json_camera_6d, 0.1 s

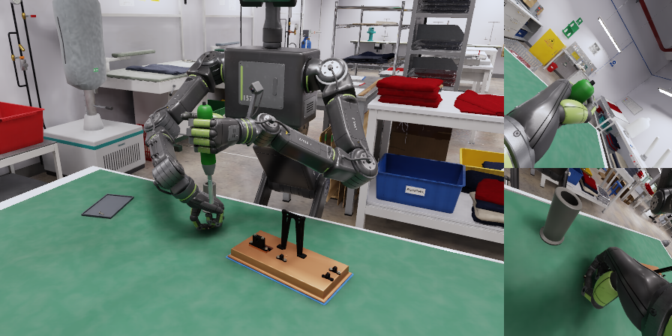R -121 176 1124, 0 94 35, 92 -14 38, 0, tips 17 38 105, 19 51 107, 7 44 66, -10 42 59, -22 41 53. L -160 -94 865, -100 -6 -6, -4 -24 97, 0, tips 35 -63 103, 20 -36 70, 5 -35 70, -9 -31 65, -21 -30 63. Base. Camera 562, 1 -93 -36
{"right": {"position": [-0.121, 0.176, 1.124], "rotation": [-0.400, -0.326, 0.856, 0.916, -0.138, 0.376], "gripper": 0.000, "thumb": [0.017, 0.038, 0.105], "index": [0.019, 0.051, 0.107], "middle": [0.007, 0.044, 0.066], "ring": [-0.010, 0.042, 0.059], "little": [-0.022, 0.041, 0.053]}, "left": {"position": [-0.160, -0.094, 0.865], "rotation": [0.068, -0.970, -0.234, -0.042, -0.237, 0.970], "gripper": 0.000, "thumb": [0.035, -0.063, 0.103], "index": [0.020, -0.036, 0.070], "middle": [0.005, -0.035, 0.070], "ring": [-0.009, -0.031, 0.065], "little": [-0.021, -0.030, 0.063]}, "base": [0.000, 0.000, 0.000]}

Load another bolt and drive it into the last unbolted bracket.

{"right": {"position": [-0.121, 0.178, 1.125], "rotation": [-0.400, -0.327, 0.856, 0.916, -0.136, 0.377], "gripper": 0.000, "thumb": [0.018, 0.041, 0.105], "index": [0.019, 0.049, 0.106], "middle": [0.007, 0.045, 0.066], "ring": [-0.010, 0.041, 0.060], "little": [-0.021, 0.041, 0.054]}, "left": {"position": [-0.161, -0.094, 0.865], "rotation": [0.060, -0.970, -0.234, -0.041, -0.237, 0.971], "gripper": 0.000, "thumb": [0.034, -0.066, 0.101], "index": [0.020, -0.044, 0.055], "middle": [0.005, -0.047, 0.058], "ring": [-0.010, -0.043, 0.053], "little": [-0.021, -0.039, 0.048]}, "base": [0.000, 0.000, 0.000]}
